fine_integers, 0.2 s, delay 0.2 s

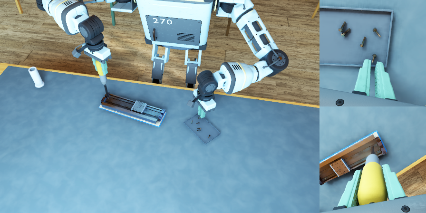R 428 -259 228, -1 1 -100, -43 -90 0, 34. L 429 191 29, 0 0 -100, -80 -61 0, 9. Base. Camera 1236 161 1013, -63 -13 -76, -19 98 -1
42815,-25937,22813,-30585,6951,151,3434,42944,19146,2927,28126,-13919,-28,915,0,0,0

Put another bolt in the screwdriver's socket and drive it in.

42631,-26163,21968,-30601,6962,121,37,42938,19169,2933,28119,-13922,-20,958,0,14,0
